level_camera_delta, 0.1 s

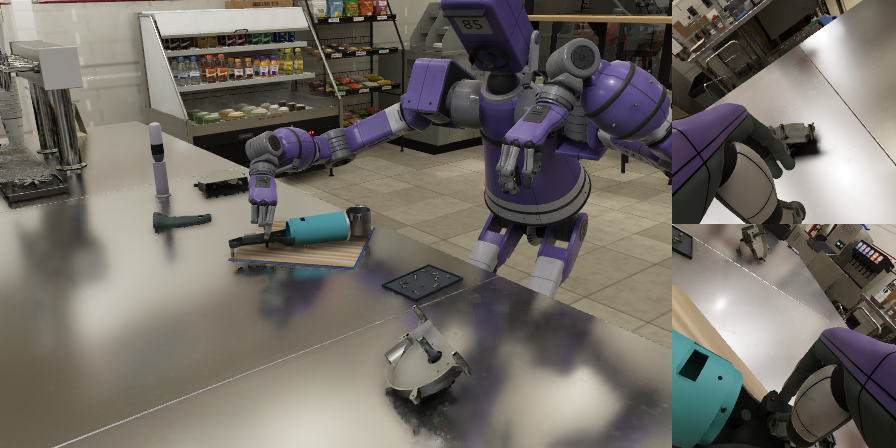R -175 520 1361, -8 98 -18, 10 -18 -98, 2, tips 16 35 124, 16 60 125, 7 45 63, -10 43 56. L 309 311 1029, 0 100 0, 76 0 65, 32, tips 15 -23 124, 24 -70 126, 7 -70 125, -10 -40 66. Base. Camera 572, -1 34 94, 100 2 0

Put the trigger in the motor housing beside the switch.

R500501500500500500503t500498500i500502500r500500500 L500500500500500500499t500500500m500500500r500499500
